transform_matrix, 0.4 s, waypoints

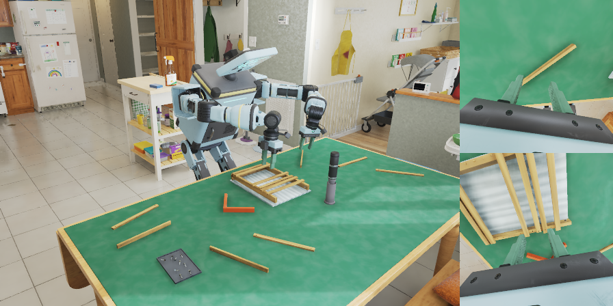R 658 -213 149, 0 -8 -100, 100 -5 0, 44. L 513 229 79, -15 -11 -98, -22 -97 14, 52. Base. Camera 1703 -1288 804, -72 59 -37, 63 77 0
right matrix: 0.054 0.999 -0.003 0.658 0.995 -0.054 -0.081 -0.213 -0.081 0.002 -0.997 0.149; gripper: 0.044
left matrix: 0.963 -0.221 -0.152 0.513 -0.239 -0.965 -0.107 0.229 -0.123 0.140 -0.982 0.079; gripper: 0.052
base: 0.000 0.000 0.000

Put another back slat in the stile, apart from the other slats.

right matrix: 0.054 0.999 -0.002 0.658 0.995 -0.054 -0.082 -0.214 -0.082 0.002 -0.997 0.149
left matrix: 0.682 -0.731 -0.020 0.500 -0.732 -0.681 -0.012 0.224 -0.005 0.023 -1.000 0.059; gripper: 0.035
